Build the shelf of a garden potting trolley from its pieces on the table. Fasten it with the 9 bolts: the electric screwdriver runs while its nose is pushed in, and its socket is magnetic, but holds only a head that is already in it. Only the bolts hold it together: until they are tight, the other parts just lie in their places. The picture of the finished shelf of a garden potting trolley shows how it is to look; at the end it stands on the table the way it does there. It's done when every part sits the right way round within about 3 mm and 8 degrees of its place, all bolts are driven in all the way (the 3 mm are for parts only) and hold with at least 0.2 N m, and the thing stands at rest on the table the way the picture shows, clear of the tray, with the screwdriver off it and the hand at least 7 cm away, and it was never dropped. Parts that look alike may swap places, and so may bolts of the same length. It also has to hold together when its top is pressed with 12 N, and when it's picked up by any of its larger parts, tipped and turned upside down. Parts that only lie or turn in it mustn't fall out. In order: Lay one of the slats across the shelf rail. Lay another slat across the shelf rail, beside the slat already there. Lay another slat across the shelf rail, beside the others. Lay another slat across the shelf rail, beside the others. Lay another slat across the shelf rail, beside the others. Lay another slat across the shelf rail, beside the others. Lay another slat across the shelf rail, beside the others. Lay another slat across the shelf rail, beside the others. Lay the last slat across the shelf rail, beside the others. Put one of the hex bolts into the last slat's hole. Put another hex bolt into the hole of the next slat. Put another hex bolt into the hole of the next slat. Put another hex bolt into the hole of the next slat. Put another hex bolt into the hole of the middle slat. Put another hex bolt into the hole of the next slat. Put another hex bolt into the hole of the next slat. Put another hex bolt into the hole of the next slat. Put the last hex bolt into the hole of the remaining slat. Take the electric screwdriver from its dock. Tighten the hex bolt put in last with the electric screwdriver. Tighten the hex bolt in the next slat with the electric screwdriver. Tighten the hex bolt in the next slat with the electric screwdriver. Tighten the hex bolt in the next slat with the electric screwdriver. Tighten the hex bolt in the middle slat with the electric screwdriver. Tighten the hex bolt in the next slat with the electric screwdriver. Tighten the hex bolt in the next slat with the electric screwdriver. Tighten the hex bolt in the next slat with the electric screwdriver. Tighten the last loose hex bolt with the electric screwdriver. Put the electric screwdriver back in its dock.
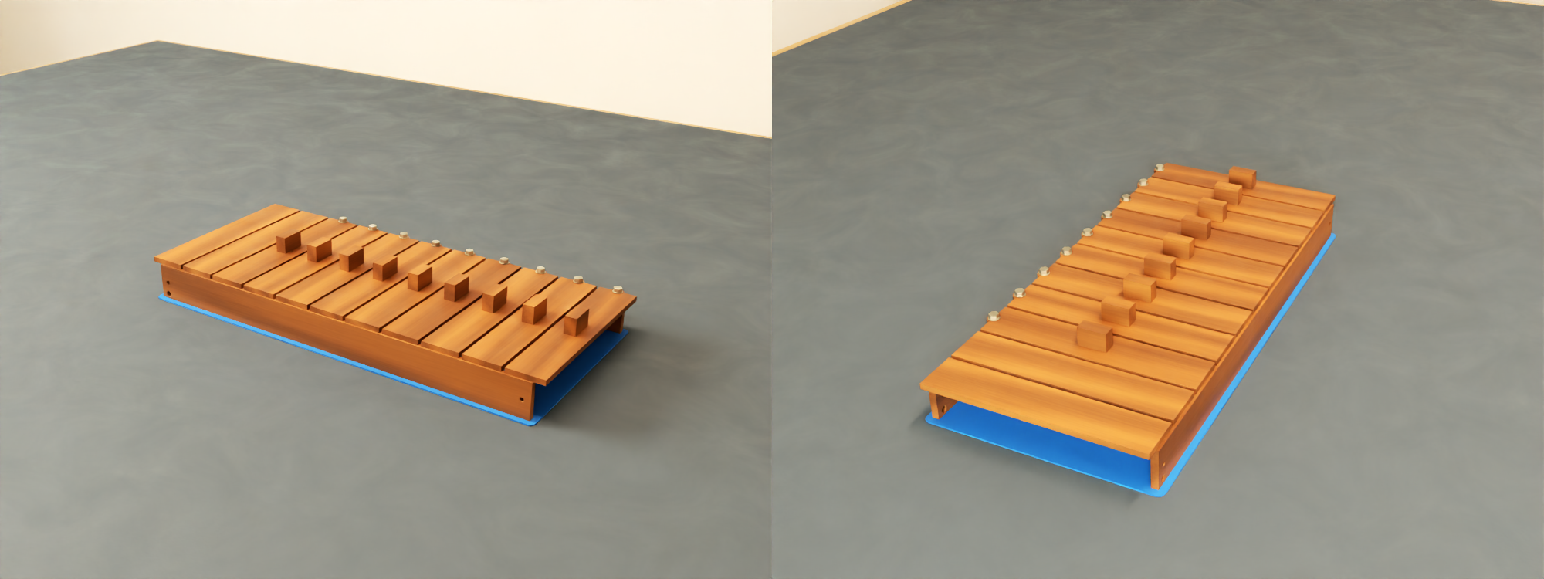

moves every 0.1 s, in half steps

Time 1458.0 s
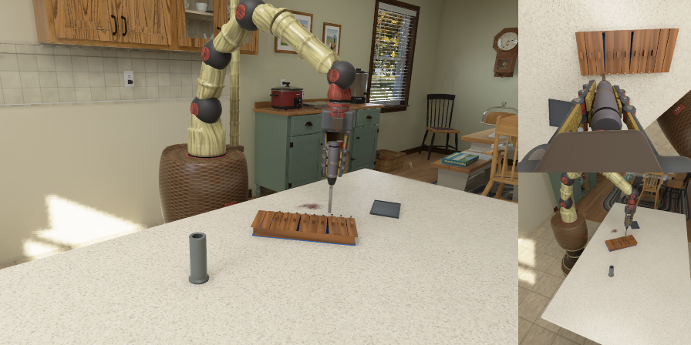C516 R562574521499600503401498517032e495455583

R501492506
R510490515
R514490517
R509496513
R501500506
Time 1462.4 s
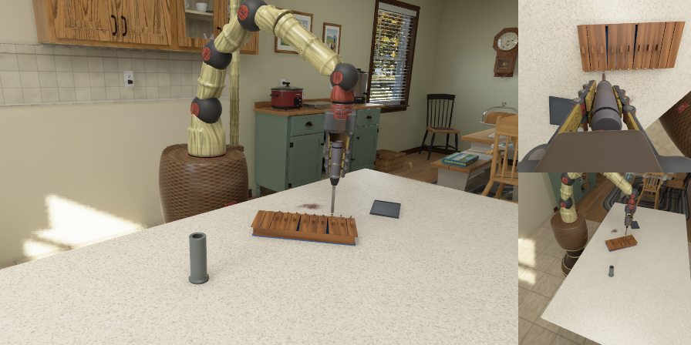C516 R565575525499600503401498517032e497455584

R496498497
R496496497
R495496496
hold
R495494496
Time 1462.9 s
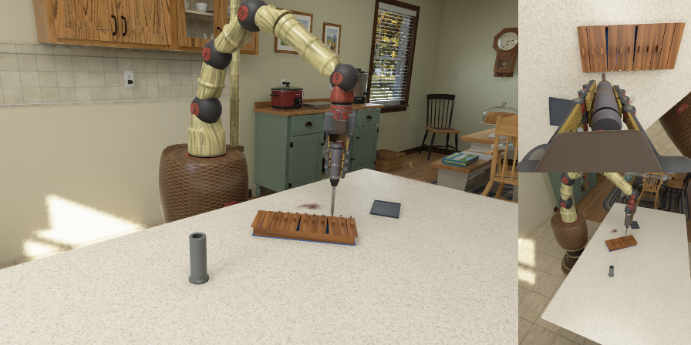C516 R565576524499600503401498517032e497455584

hold
hold
hold
R498492501
R498490501
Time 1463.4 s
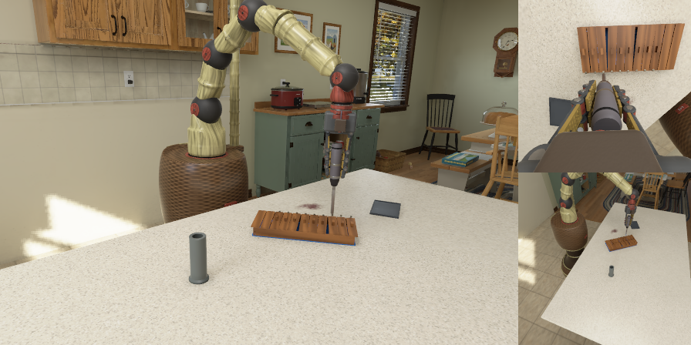C516 R565575523499600503401498517032e497455584

R498488501
R497490499
R496492497
R495494496
R496494493
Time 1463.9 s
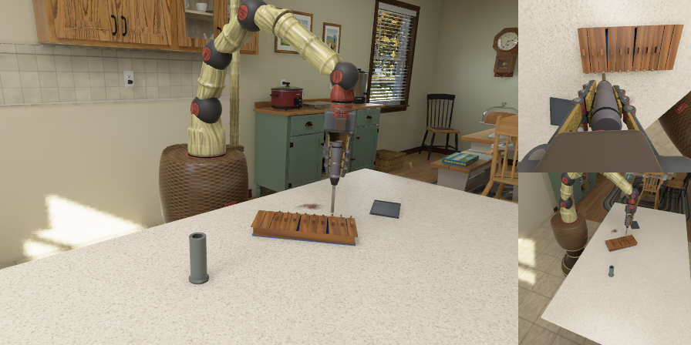C516 R564574523499600503401498517032e497455584

R496494493
R496496493
hold
R496496497
hold
hold
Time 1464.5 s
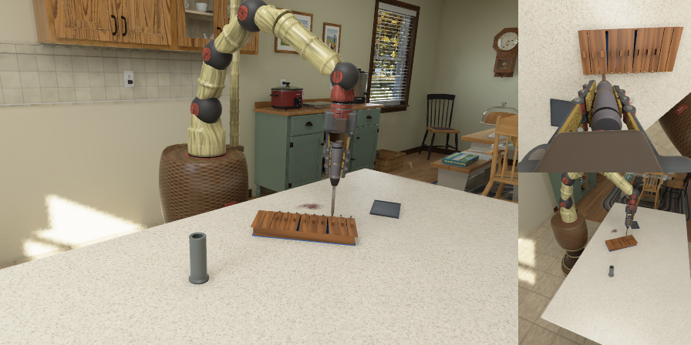C516 R564575522499600503401498517032e497456583

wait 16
R496496500
R496498500
hold
hold
R498496501
R498498501
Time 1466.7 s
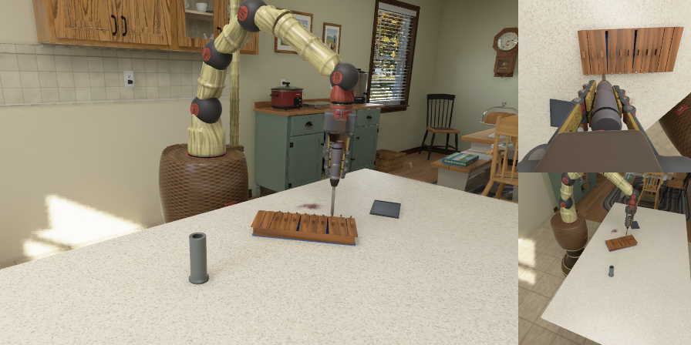C516 R564575522499600503401498517032e497456583

hold
R497498499
hold
R495496498
hold
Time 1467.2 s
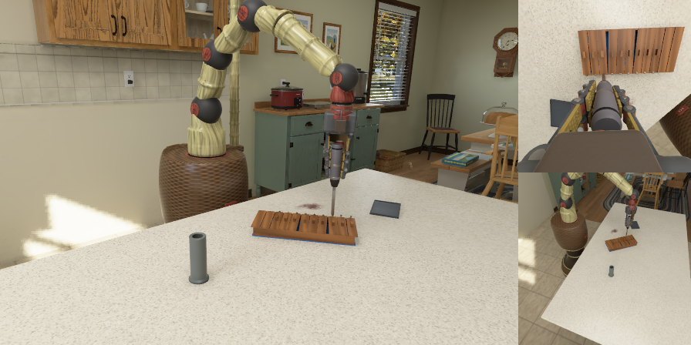C516 R564575521499600503401499517032e497456582

hold
R497498499
hold
R497496499
R496496502
hold
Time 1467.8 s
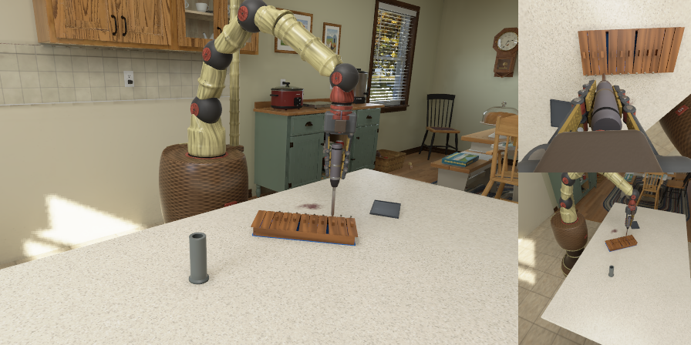C516 R564575521499600503401499517032e497456582

R497496504
R498496505
hold
hold
R498496501
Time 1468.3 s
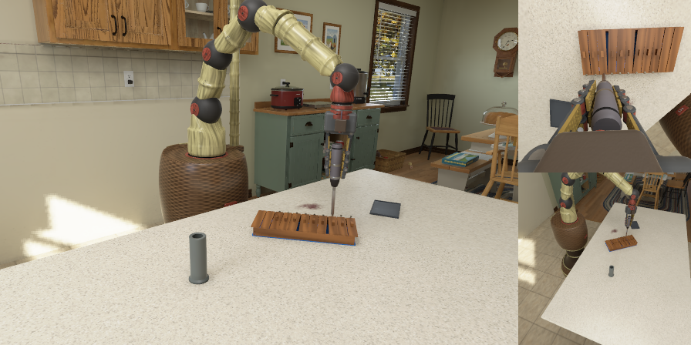C516 R564575522499600502401499517032e497456583

hold
hold
hold
R496494500
R494496501
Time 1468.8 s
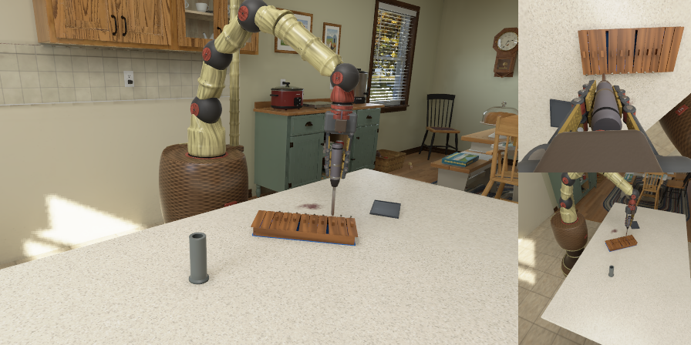C516 R564575522499600502401498517032e497456583

hold
R496496502
R498496501
R499496498
hold
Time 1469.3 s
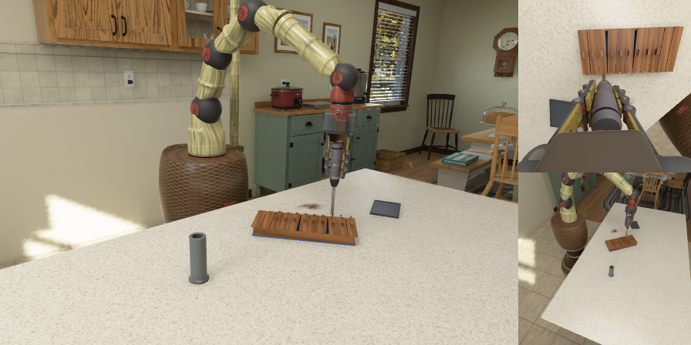C516 R564575522499600502401498517032e497456583

hold
hold
R498496501
hold
R497496499
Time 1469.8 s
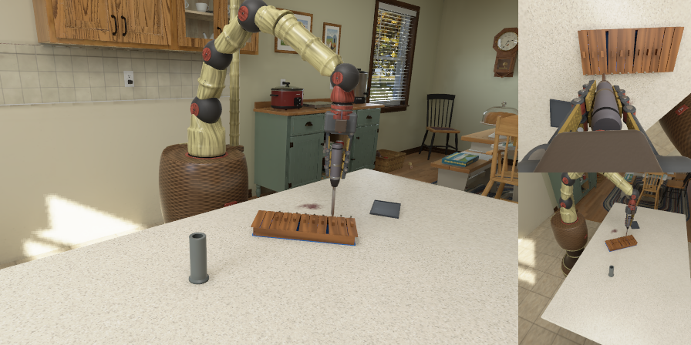C516 R564575521499600502401498517032e497456583

R495496498
hold
R495494503
hold
R498496501
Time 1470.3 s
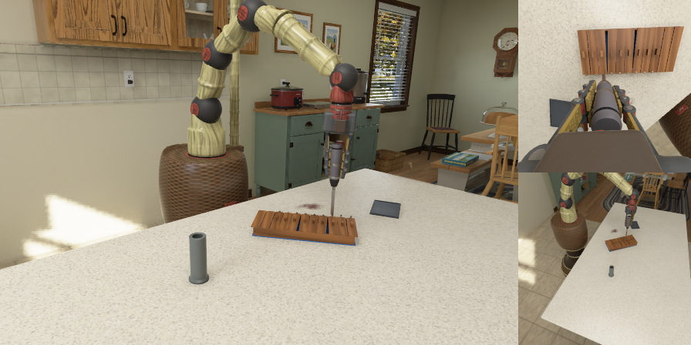C516 R564575522499600502401498517032e497456583

hold
hold
hold
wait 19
R498496501
hold
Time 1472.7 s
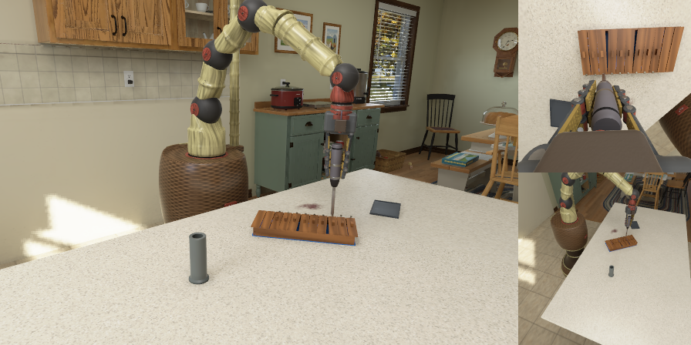C516 R564575521499600503401498517032e497456582

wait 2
R497496499
hold
R496496500
hold
R495496503
R496496500
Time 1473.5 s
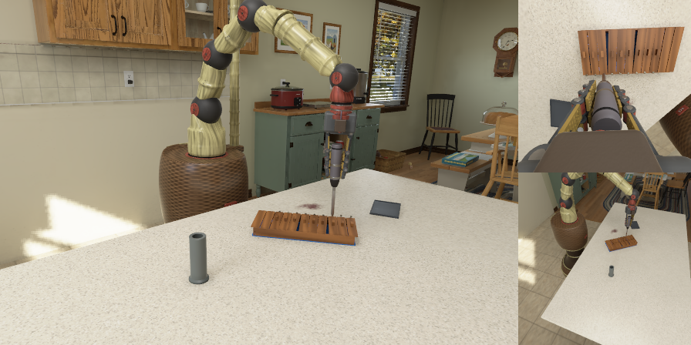C516 R564575521499600502401499517032e497456583

R497496499
hold
R498496501
hold
hold
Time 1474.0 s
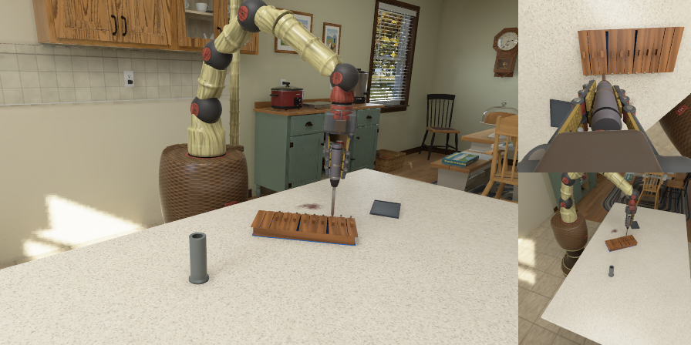C516 R564575521499600502401499517032e497456583

hold
hold
hold
hold
hold
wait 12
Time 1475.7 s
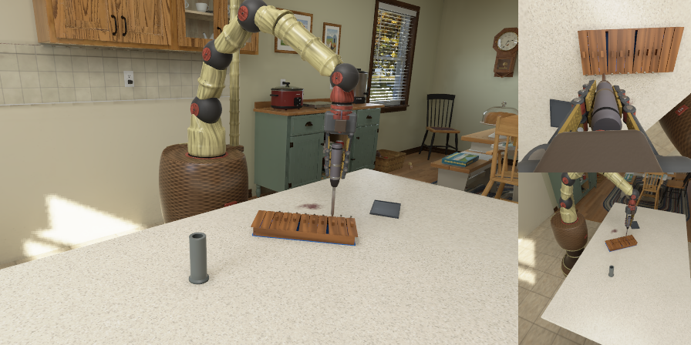C516 R564575521499600502401499517032e497456583

R498498501
R496500502
R496502502
hold
R496504500
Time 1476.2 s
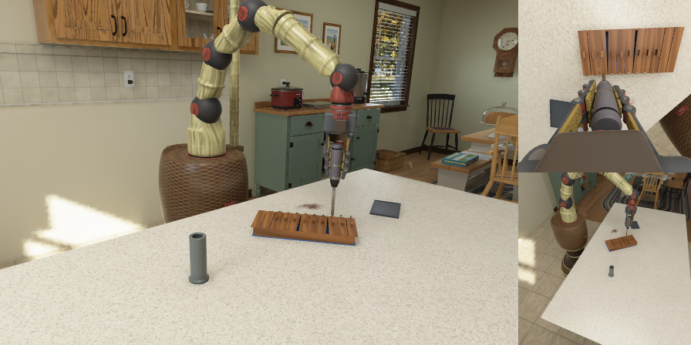C516 R564576521499600502401499517032e497456583

hold
hold
R496502502
hold
hold
hold
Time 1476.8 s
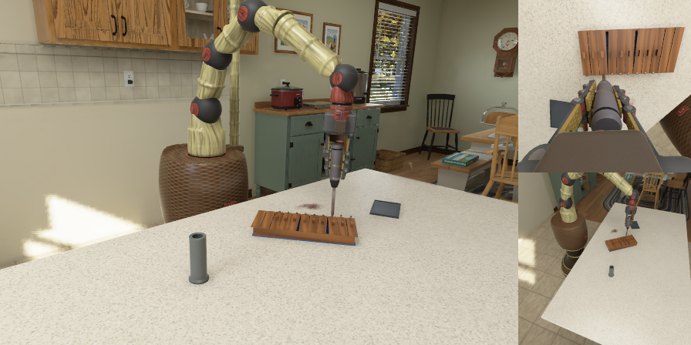C516 R564576521499600502401499517032e497456582

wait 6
R497498504
hold
R498498501
R496498500
R494498501
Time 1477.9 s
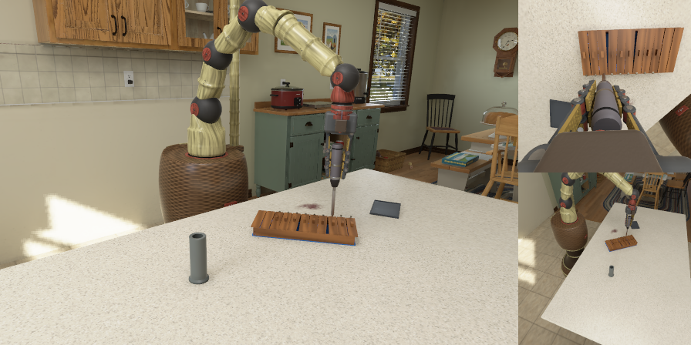C516 R564575521499600502401498517032e497456582

R493496504
hold
hold
R499496498
R500496500
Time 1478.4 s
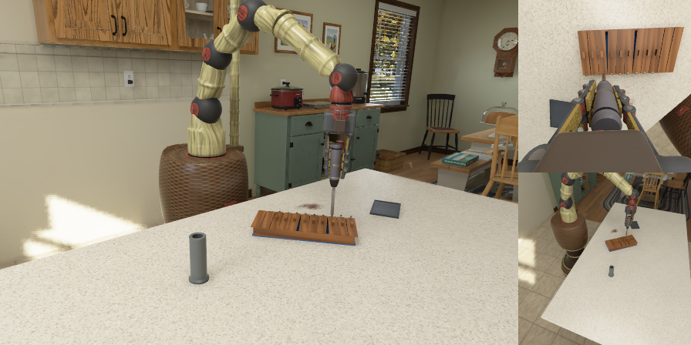C516 R564575522499600502401499517032e497456583

R498496501
R497496504
hold
hold
hold
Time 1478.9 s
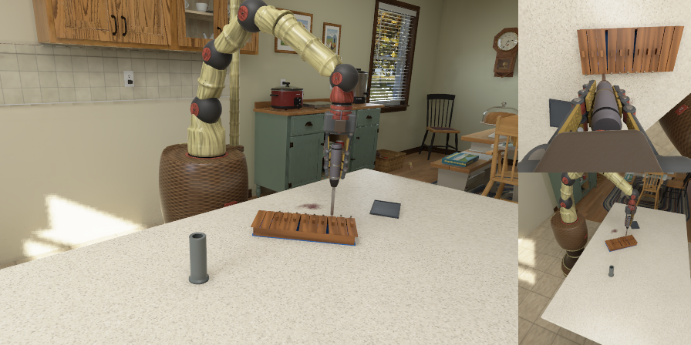C516 R564576522499600503401498517032e497456583

hold
hold
hold
hold
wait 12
R499494498
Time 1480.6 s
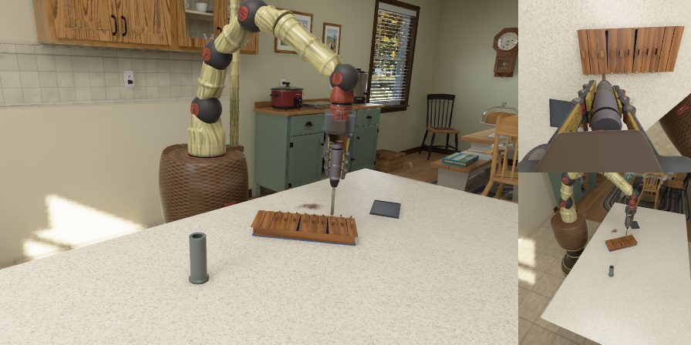C516 R564576522499600503401498517032e497456583

hold
R498496496
R498498496
R495498498
hold
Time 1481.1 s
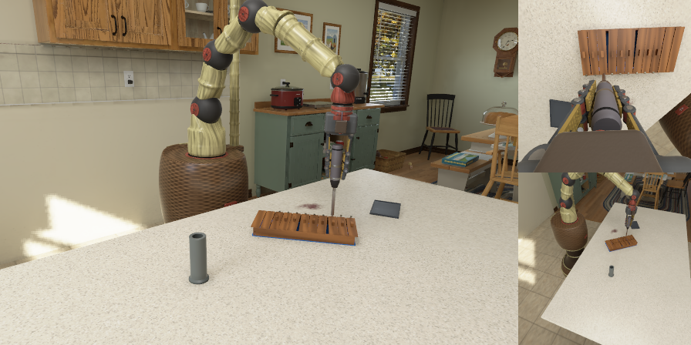C516 R564576521499600503401498517032e497456582

R494498501
R496496502
hold
R497498499
hold
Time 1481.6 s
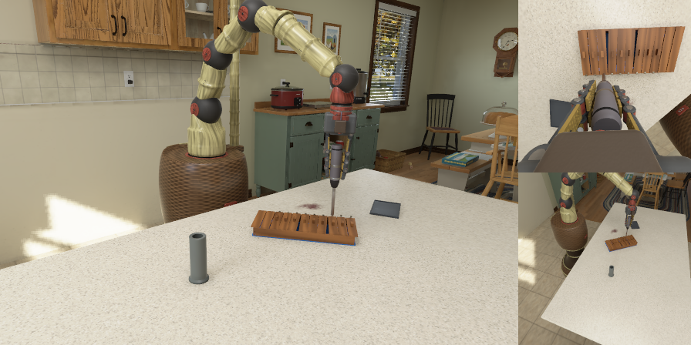C516 R564576521499600503401499517032e497456582

R498496501
hold
hold
hold
hold
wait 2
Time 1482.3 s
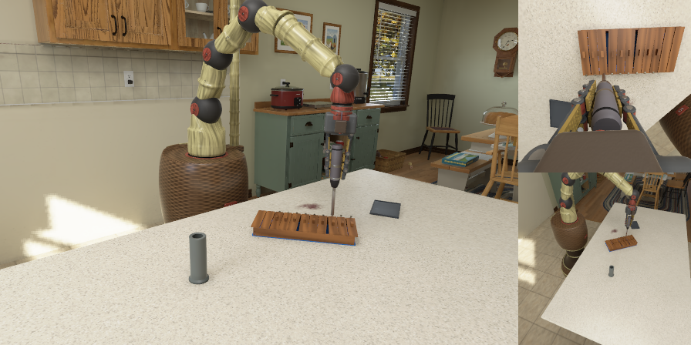C516 R564576521499600503401498517032e497456582

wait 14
R496500500
R496502500
R496504502
R496504502
R496506502
